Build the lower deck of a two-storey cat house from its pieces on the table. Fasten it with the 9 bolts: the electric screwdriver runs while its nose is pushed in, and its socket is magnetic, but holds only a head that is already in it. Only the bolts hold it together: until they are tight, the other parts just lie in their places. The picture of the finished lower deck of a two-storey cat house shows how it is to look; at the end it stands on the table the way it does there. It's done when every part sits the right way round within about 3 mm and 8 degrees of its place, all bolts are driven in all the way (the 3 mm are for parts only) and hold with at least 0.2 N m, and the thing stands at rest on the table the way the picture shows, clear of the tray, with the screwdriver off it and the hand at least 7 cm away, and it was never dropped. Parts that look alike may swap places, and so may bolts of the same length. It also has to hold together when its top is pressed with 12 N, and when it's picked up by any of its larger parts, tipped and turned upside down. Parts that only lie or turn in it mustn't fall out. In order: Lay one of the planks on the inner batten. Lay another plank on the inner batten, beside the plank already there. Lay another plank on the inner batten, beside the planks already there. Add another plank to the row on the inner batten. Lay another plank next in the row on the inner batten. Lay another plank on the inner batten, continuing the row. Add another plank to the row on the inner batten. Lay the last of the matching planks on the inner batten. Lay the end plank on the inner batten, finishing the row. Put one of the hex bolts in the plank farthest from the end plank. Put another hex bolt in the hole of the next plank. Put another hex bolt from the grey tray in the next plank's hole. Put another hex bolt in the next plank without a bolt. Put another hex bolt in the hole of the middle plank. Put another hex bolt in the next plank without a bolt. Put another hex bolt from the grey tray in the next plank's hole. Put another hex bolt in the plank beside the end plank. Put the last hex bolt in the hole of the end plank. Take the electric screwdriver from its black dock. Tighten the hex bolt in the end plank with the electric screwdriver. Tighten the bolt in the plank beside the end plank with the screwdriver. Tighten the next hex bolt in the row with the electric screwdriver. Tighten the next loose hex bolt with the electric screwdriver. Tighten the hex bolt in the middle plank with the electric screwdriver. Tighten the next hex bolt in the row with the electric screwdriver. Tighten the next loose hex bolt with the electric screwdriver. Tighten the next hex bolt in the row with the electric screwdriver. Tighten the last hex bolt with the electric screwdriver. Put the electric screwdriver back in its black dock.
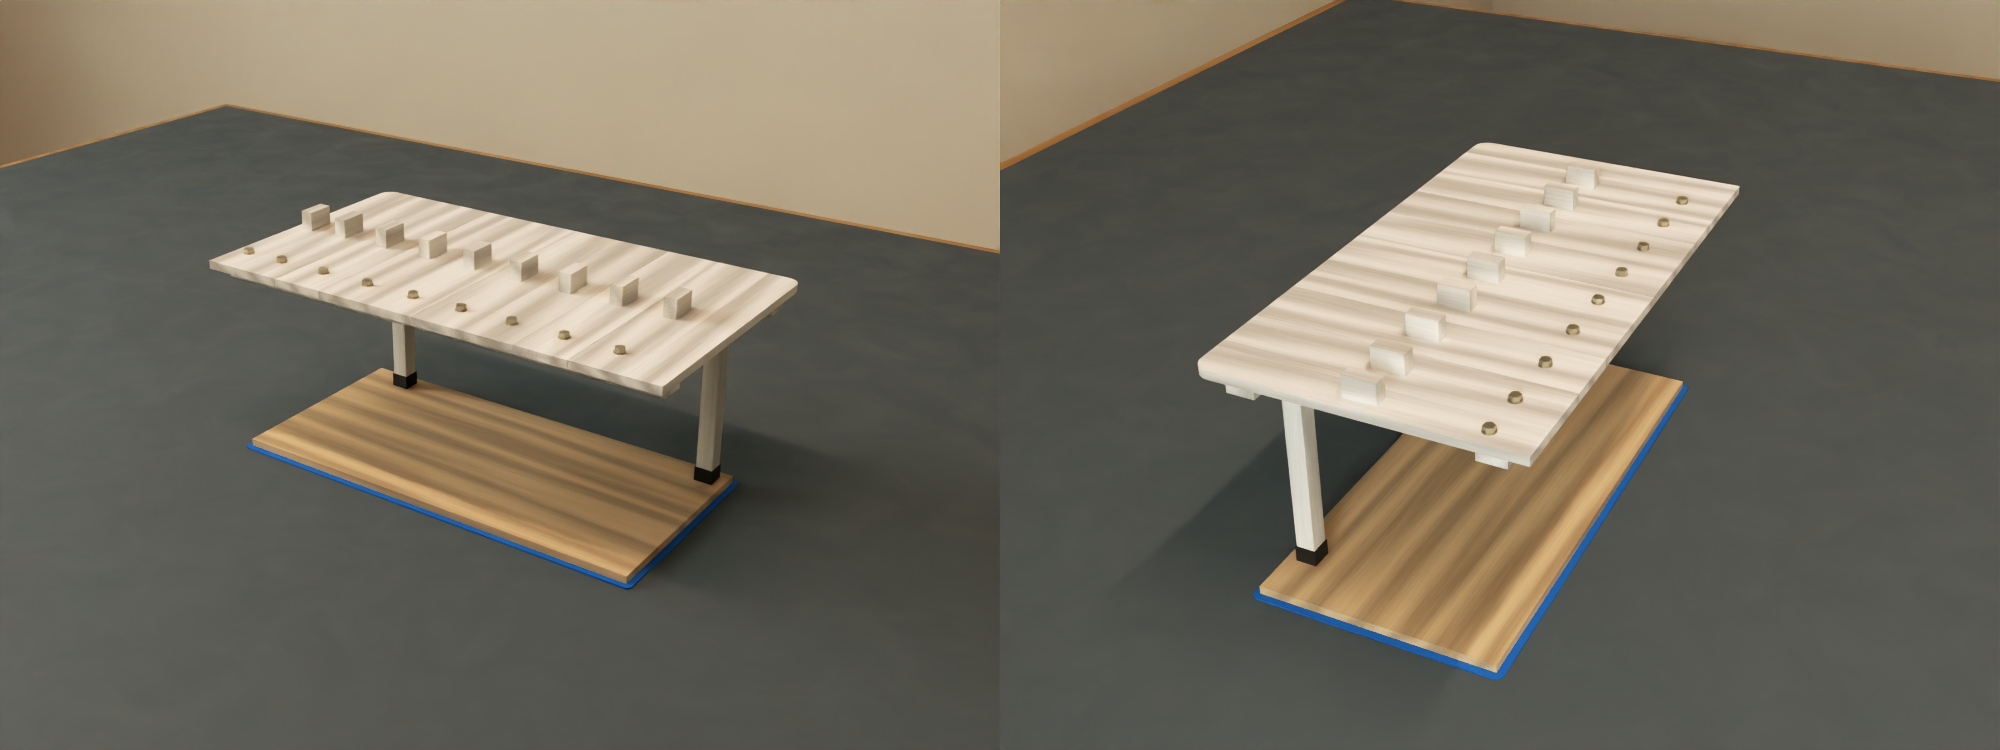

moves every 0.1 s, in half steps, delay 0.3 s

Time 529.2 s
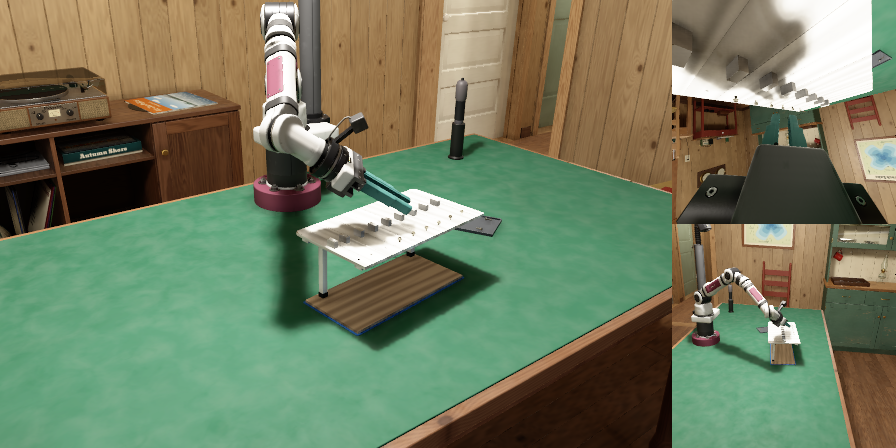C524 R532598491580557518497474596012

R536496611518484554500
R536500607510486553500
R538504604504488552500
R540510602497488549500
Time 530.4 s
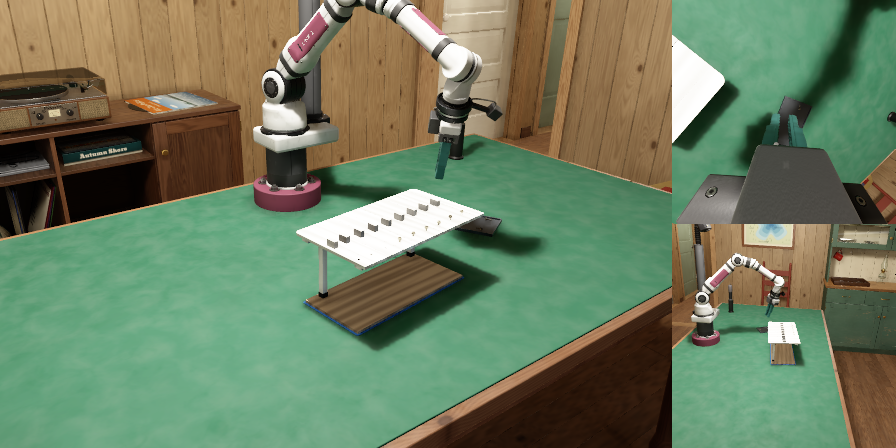C524 R555608554493595531514470594012

R529576563475496507500
R526570553478498502500
R519562540484498500500
R507550523492498499500
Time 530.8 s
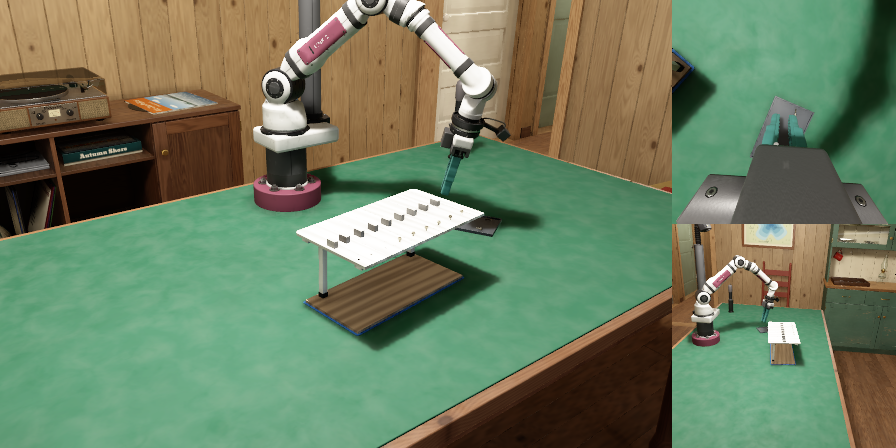C524 R562626569480597510513492599012

R499536508
R498518500
hold
R500502500
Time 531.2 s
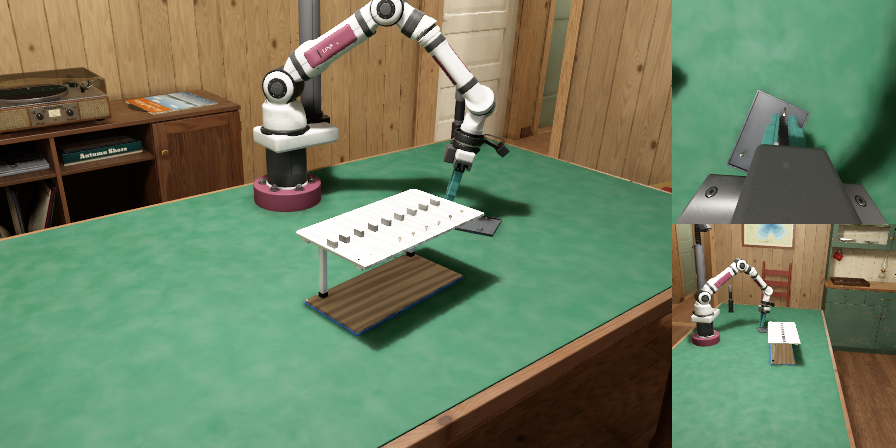C524 R564636575479598502512500599012

hold
hold
hold
hold
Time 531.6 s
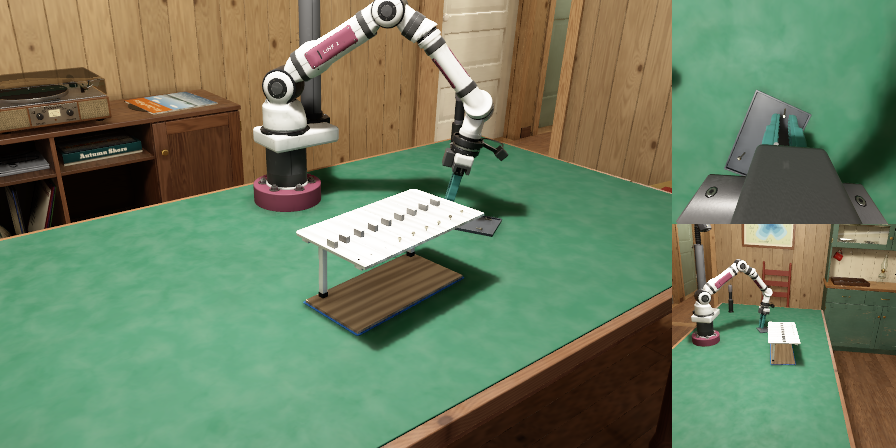C524 R564637575480598503512500599012

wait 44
R500500500500502500500
R498502500500508500500
R498506500500514500500
R498506500
R500506500500504500500
R500506500
R500508500
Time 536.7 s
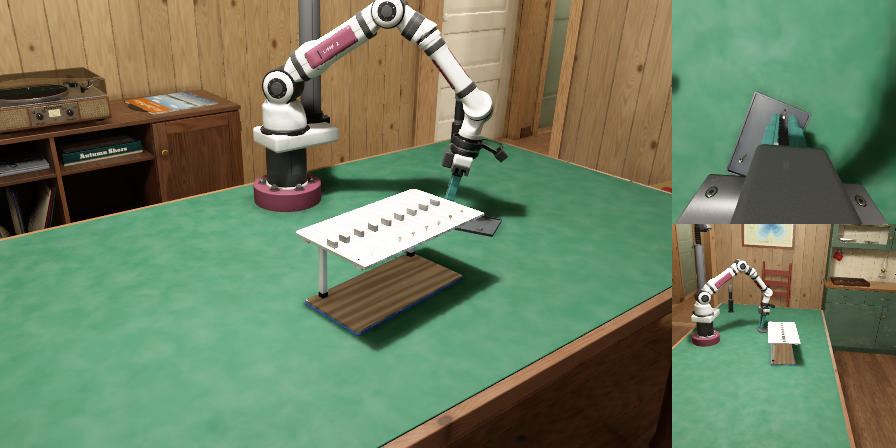C524 R564638575480598504517500598012

R498506500
R498506500
R498504500
R500504500
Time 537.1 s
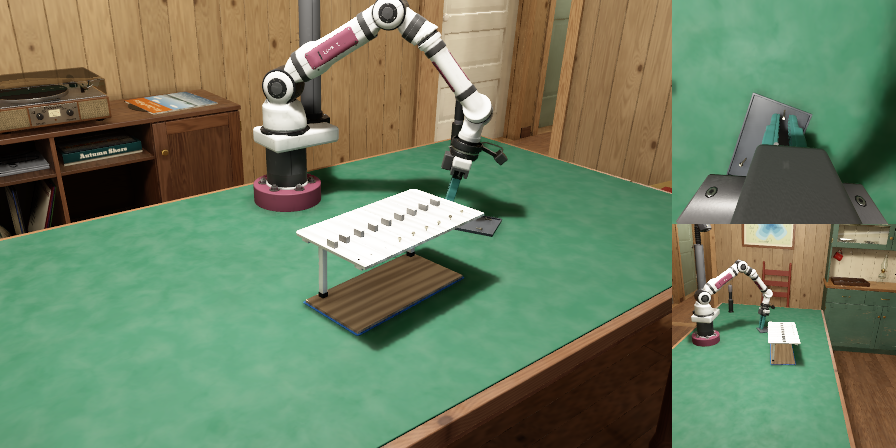C524 R563639575480598504519500598012

hold
R500502500500500500488
hold
hold
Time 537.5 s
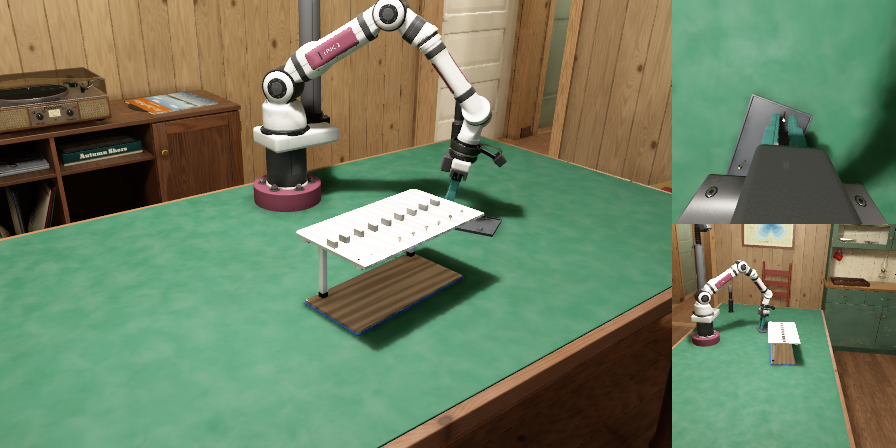C524 R563640575480598504519500598012

hold
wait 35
R500494500
R502478500
R501460492504502500500
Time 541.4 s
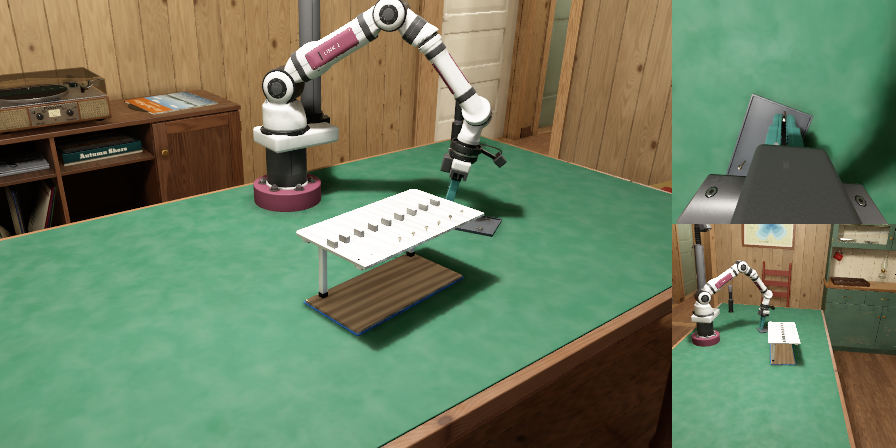C524 R563641575480598504519500598006

R489446469516504496500
R474440447527504493500
R469438435533506486500
R470438431534506482500
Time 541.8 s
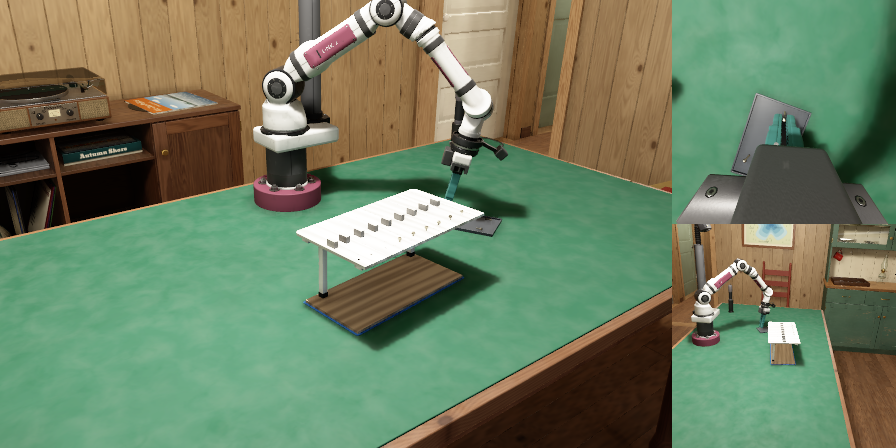C524 R563635574481598507520497598006

R470438429531506474500
R470438429529506469500
R472438427522506463500
R473440424517506458500
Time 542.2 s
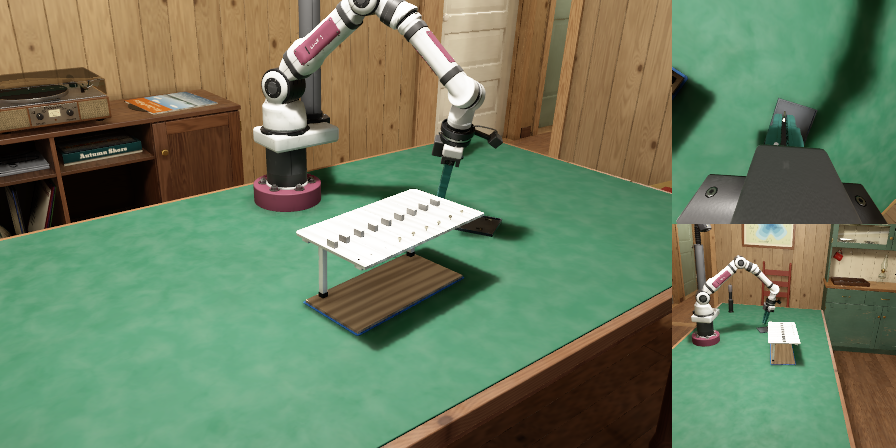C524 R557622560493595530522472594006

R473440422511506453500
R473438420506506449500
R473438417498508448500
R472440413492510447500
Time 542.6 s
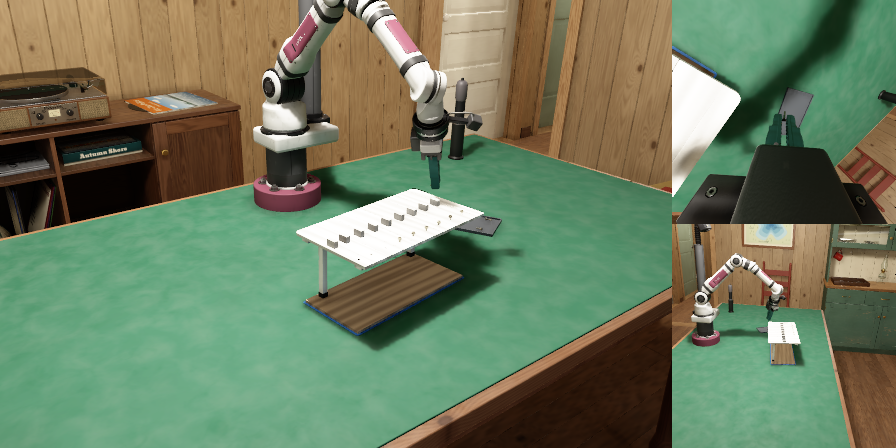C524 R551609545522588543515454587006

R472442413484512447500
R472444409478512446500
R470448407470514449500
R467454403467516453500
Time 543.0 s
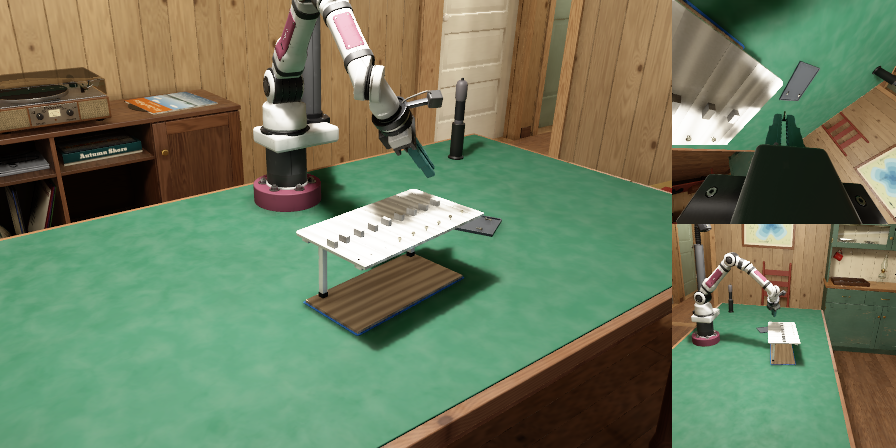C524 R545594525559572536501454589006

R465462399463518460500
R462472398464518466500
R460488398467516472500
R458504398472514479500
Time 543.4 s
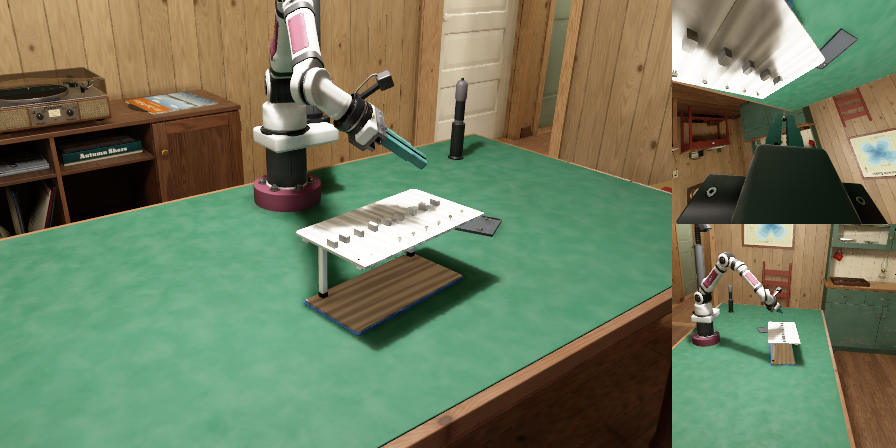C524 R539585508581556518498473596006

R459524402478512484500
R460540408483510490500
R463554420489508495500
R468564431
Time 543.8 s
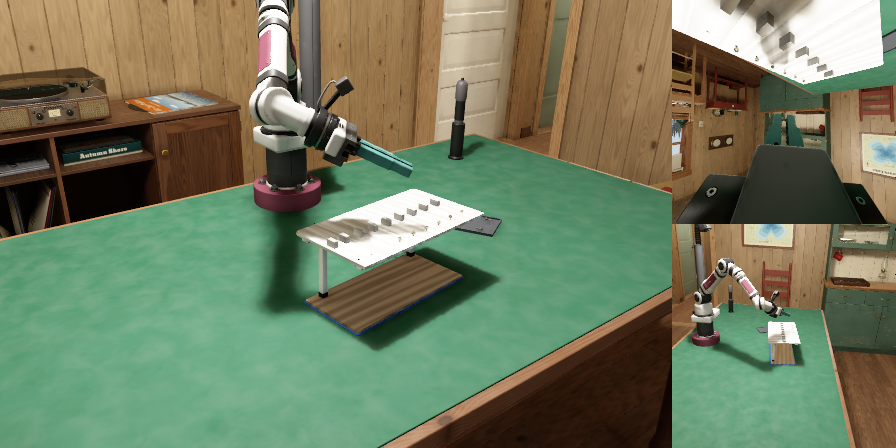C524 R529584485591541498505495600006

R476566444
R481560458
R489548477
R497536492500502500500
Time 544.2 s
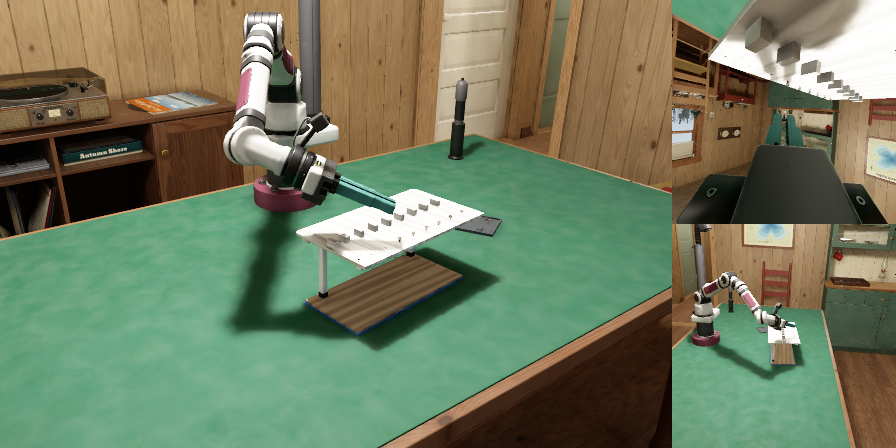C524 R522594471592538494507500600006

R502520500
R502508502500500500500
hold
hold
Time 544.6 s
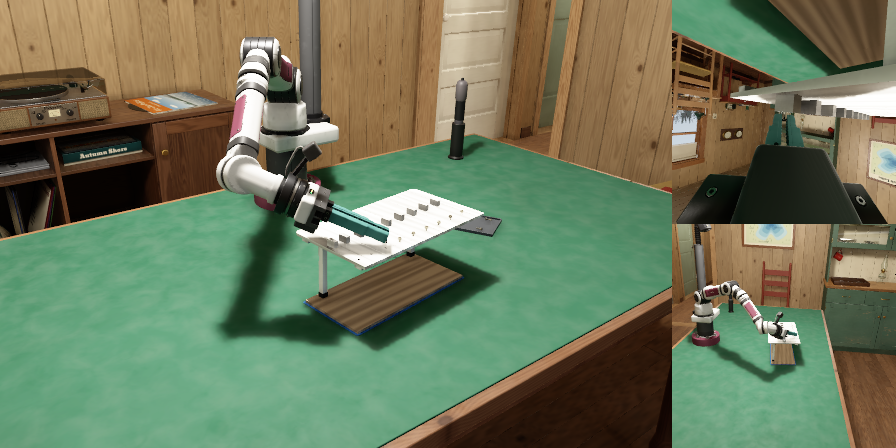C524 R520603467592538492508500600006

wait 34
R500502500
R500504498500500502500
R500506498
R500506500
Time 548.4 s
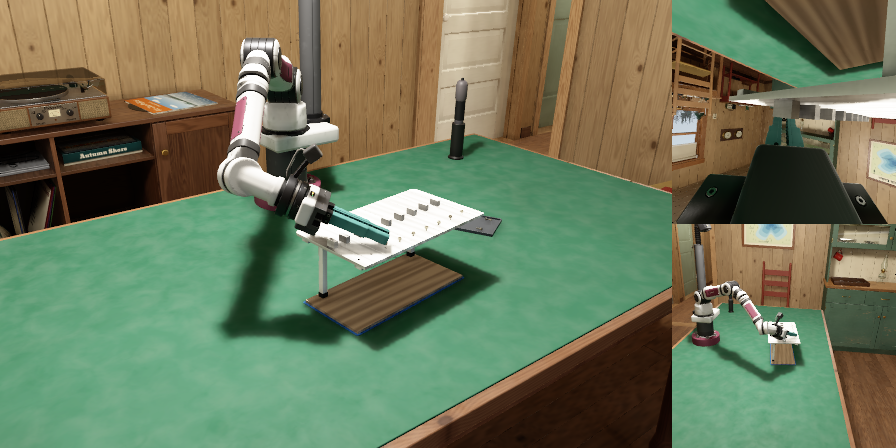C524 R521604467592538493508500600006

R500506500
hold
R500504498
R500506500
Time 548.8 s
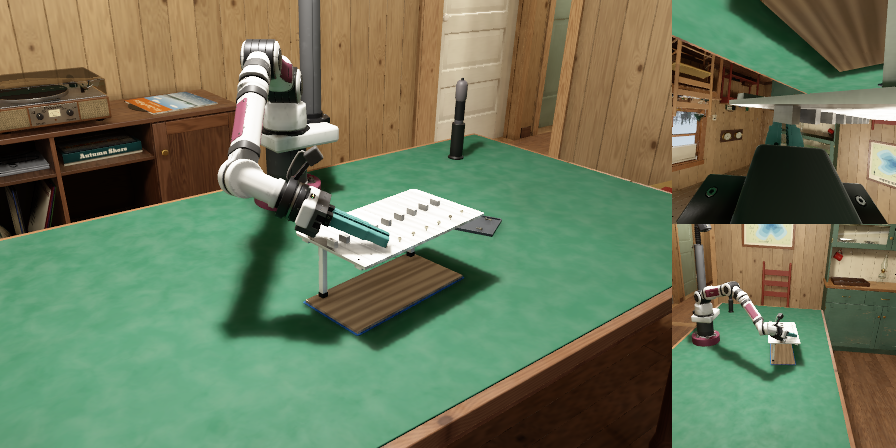C524 R521605467592539493508500600006

R500506500
hold
hold
hold
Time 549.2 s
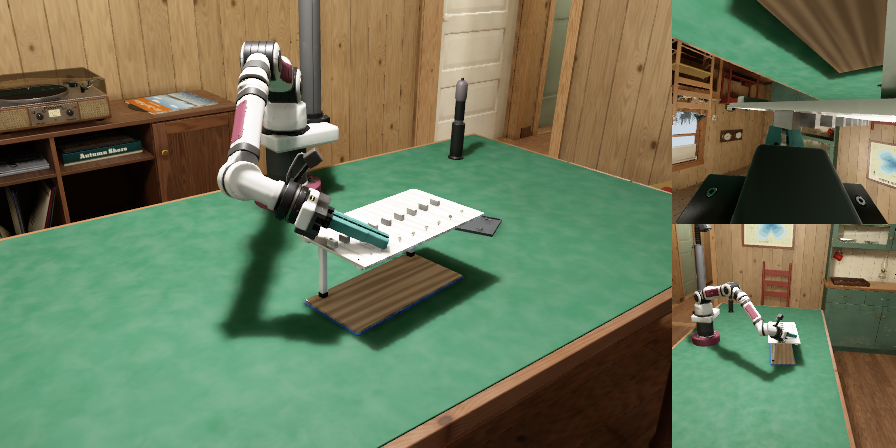C524 R521606467592539493508500600006

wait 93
R500500500500500502514
R500500500500500502506
hold
hold
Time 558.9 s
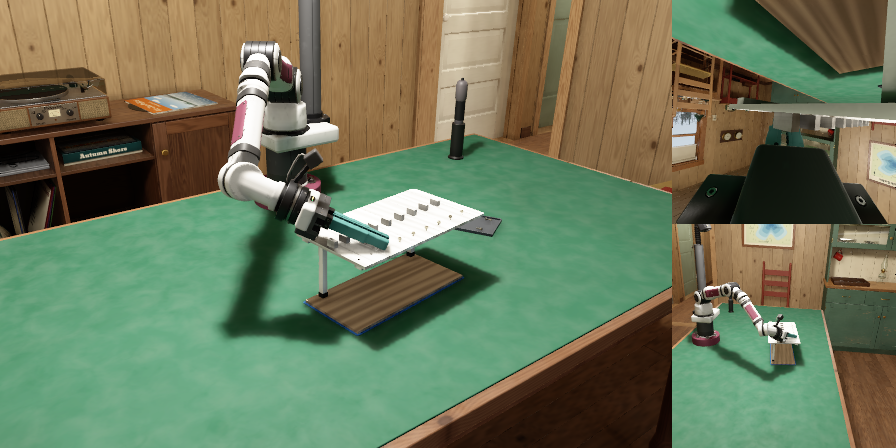C524 R521606467592539493508500600006

R498498500
R494484505498498500500
R495470513494494505500
R514468539487478513500
